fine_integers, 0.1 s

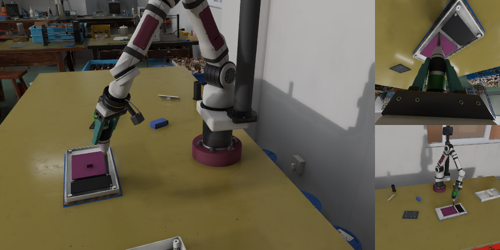R 371 63 898, 32 -38 -87, 76 65 0, 37. Camera 314 918 1303, -20 -89 -41, -97 22 0
37119,6272,89751,11133,24111,-2974,3653

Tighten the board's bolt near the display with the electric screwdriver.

37121,6261,89501,11158,24128,-2936,0
